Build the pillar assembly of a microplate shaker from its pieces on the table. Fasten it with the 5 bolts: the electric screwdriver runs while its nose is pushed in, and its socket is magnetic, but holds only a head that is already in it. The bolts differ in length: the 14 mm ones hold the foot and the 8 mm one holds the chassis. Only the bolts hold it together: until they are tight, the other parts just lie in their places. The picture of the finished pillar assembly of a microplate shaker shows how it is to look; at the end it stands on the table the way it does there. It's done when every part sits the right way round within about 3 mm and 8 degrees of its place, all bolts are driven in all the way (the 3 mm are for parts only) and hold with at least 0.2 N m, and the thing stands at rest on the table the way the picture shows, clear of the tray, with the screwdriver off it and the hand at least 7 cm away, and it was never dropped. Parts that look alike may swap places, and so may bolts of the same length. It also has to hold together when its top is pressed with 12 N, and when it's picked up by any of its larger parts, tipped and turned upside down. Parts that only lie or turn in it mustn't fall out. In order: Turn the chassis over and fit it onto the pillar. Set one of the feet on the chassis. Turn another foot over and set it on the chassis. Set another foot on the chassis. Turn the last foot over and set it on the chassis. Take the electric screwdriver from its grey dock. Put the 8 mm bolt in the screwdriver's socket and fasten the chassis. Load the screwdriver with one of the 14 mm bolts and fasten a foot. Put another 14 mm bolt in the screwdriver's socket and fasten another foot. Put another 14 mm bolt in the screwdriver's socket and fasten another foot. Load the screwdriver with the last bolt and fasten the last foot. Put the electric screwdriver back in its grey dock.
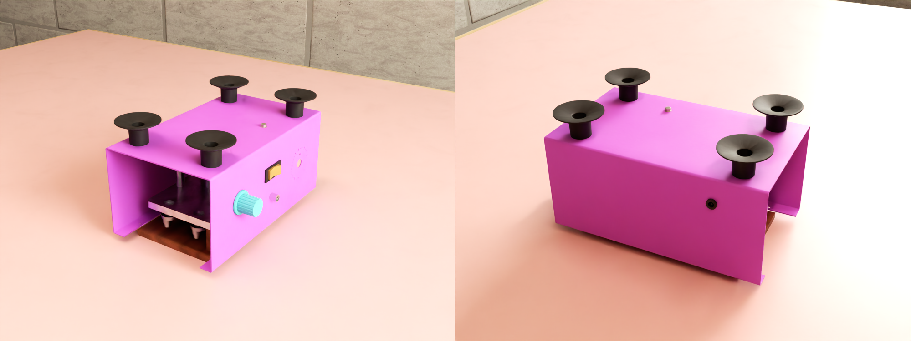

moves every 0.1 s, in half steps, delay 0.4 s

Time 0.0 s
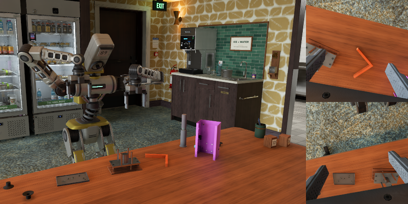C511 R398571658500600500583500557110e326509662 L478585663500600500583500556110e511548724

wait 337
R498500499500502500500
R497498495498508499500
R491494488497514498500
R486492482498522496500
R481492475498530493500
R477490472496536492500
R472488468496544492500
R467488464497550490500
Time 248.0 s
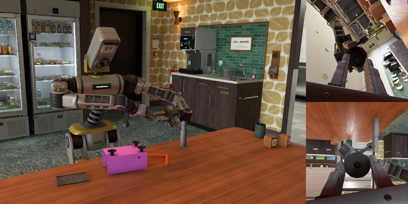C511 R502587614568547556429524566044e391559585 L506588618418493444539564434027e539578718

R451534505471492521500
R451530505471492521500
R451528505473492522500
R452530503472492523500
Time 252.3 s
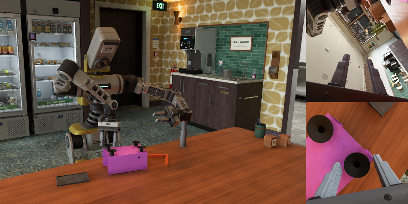C511 R445627612496597476402501521056e401526596 L506588618418493444539564434027e539578718

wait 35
L499500504501500498504
R499498502 L497502526503500492500
R499496502 L494502553505502487500
R499492502 L490506578509504479500
R500492500 L489510593510506475500
R501492498 L491510599511506473500
R501492498 L492510601512506471504
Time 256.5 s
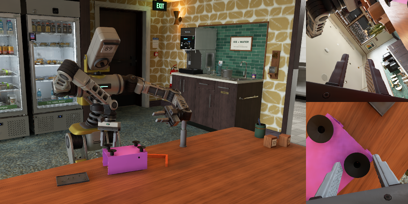C511 R445627612496597476402501521056e401526596 L506588619417494444540564434031e539577721

R500492500e499490507 L498510600513506470500
R499490502 L504510602515508468503
R500490500 L511506600516508467500
R500490500 L517504595516508467503
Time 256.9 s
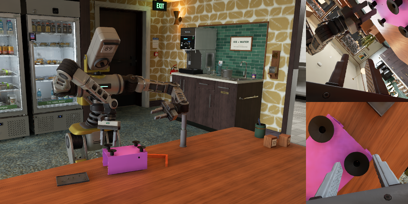C511 R445626612496597476402501521056e401525596 L504590639417514447550560438031e538566737

R501490498 L521504587515508468500
R501490498 L524504580515508468500e460466545
R500490500 L530504572514508465500
R500490500 L537506567514508465505
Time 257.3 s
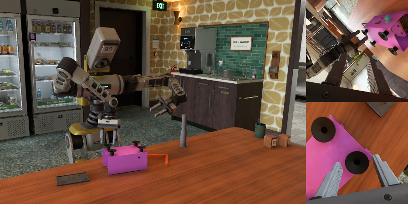C511 R444624612496597476402501521056e400523597 L504592658420535452559555441038e531553754

R500490500 L540506562515508468500
R500492500 L542504556515508468503
R499494502 L547506550515506468500
R500492500 L551508545515506468500
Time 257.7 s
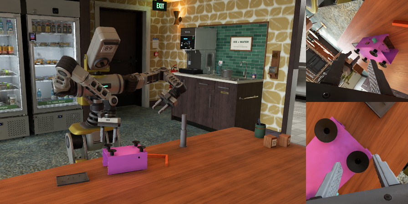C511 R445621612496597476402501521056e399521597 L510593678431561462570543443041e522544764

R500492500 L556508539516506467500
R500494500 L559506531516508467505
R500496500 L564506525515506468500
R501496498 L566506519513506467503e509504492
